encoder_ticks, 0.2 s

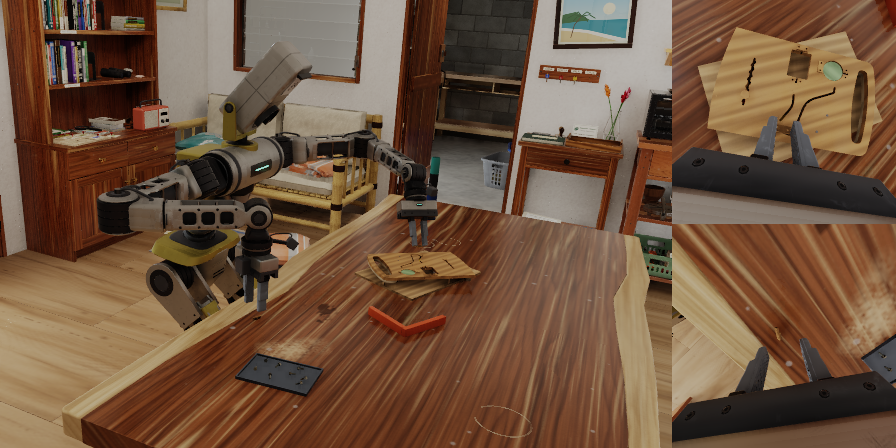R joints 122 92 -122 126 -91 91 -27, 310 -375 53, 0 -1 -100, 88 -48 1, 44. L joints 96 49 -101 91 -78 54 -16, 546 173 72, 29 -41 -86, -82 -58 0, 20. Torso joints 270. Base. Camera 933 -1491 669, -35 88 -31, 92 38 6
3439,3092,657,3483,1014,3079,1744,44,3140,2608,901,3088,1161,2667,1865,20,270,0,0,2048

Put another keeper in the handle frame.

3438,3092,656,3483,1013,3077,1744,44,3096,2571,912,3070,1159,2542,1866,0,271,0,0,2048
